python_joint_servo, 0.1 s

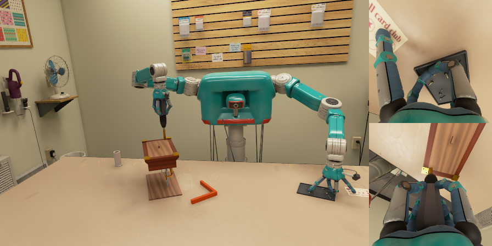R joints 80 85 -57 109 -72 102 -35, 401 -367 345, -2 0 -100, -17 -99 0, 25, tips 0 -20 122, 20 0 122, 0 19 123, -18 0 123. L joints 56 49 -65 57 -100 71 19, 545 405 3, 0 0 -100, 100 3 0, 0, tips 0 5 111, 89 0 115, 0 -6 110, -91 0 113. Torso joints 452. Base. Camera 1654 -11 643, -95 -19 -27, -17 98 -7
right.servo_j([1.400, 1.486, -0.998, 1.910, -1.263, 1.773, -0.608])
right.gripper.move(0.025)
right.move_thumb(0.000, -0.020, 0.122)
right.move_index(0.020, 0.000, 0.122)
right.move_middle(0.000, 0.019, 0.123)
right.move_ring(-0.018, 0.000, 0.123)
left.servo_j([0.970, 0.856, -1.141, 0.995, -1.750, 1.243, 0.332])
left.gripper.move(0.000)
left.move_thumb(0.000, 0.005, 0.111)
left.move_index(0.089, 0.000, 0.115)
left.move_middle(0.000, -0.006, 0.110)
left.move_ring(-0.091, 0.000, 0.113)
torso.move(0.452)
base.move(0.000, 0.000, 0.000)

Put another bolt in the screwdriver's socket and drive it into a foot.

right.servo_j([1.394, 1.486, -1.002, 1.910, -1.263, 1.768, -0.605])
right.gripper.move(0.010)
right.move_thumb(0.001, 0.005, 0.108)
right.move_index(-0.014, -0.002, 0.099)
right.move_middle(0.005, -0.016, 0.098)
right.move_ring(0.012, -0.003, 0.103)
left.servo_j([0.978, 0.866, -1.140, 1.011, -1.750, 1.254, 0.342])
left.move_thumb(0.000, 0.002, 0.109)
left.move_index(0.085, 0.000, 0.118)
left.move_middle(0.000, -0.003, 0.108)
left.move_ring(-0.086, 0.000, 0.117)
